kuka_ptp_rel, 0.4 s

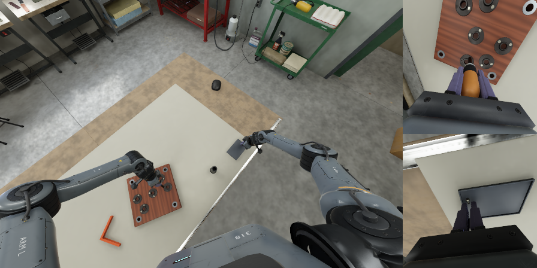R joints 27 43 -73 51 -30 -5 51, 405 -417 25, 18 11 -98, -52 85 0, 9. L joints 67 35 -120 93 -57 -10 69, 316 227 168, -24 3 -97, 95 21 -23, 31. Torso joints 676. Base. Camera 213 -17 1024, 35 -11 -93, -30 -95 0

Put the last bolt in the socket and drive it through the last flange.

R: PTP_REL {A1 0.09, A2 -0.82, A3 -0.11, A4 -1.37, A5 0.17, A6 0.45, A7 -0.36}
R: GRIP(9.5)
L: PTP_REL {A1 -0.38, A2 -0.33, A3 -0.01, A4 -0.81, A5 0.27, A6 0.12, A7 -0.37}
L: GRIP(0.3)
